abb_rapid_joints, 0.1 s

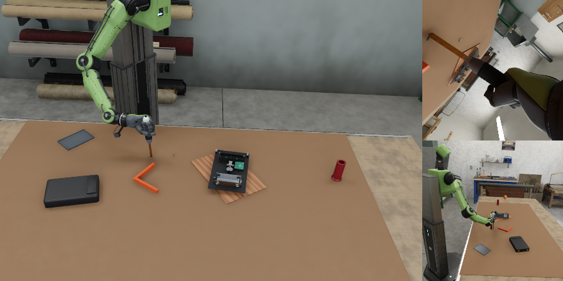R joints -19 42 72 45 -53, 453 -438 937, 94 -33 5, 33 94 0, 0, tips 35 64 103, 20 38 67, 6 37 66, -9 35 60. Torso joints 816. Base. Camera 1465 -1413 1953, -46 65 -60, 79 61 4
MoveAbsJ [-18.8,41.6,72.0,45.3,-52.7], vmax, fine, tool0;
g_MoveTo 0.0;
Set_thumb [34.6,64.1,102.5];
Set_index [19.9,38.3,66.6];
Set_middle [5.5,37.3,66.0];
Set_ring [-9.4,35.5,59.8];
Set_torso [815.8];
Set_base [0.0,0.0,0.0];

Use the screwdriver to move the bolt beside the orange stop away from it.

MoveAbsJ [-19.8,41.9,73.4,44.5,-52.3], vmax, fine, tool0;
Set_thumb [34.1,64.7,102.4];
Set_index [20.2,44.4,56.7];
Set_middle [5.5,48.3,60.0];
Set_ring [-10.0,43.4,53.7];
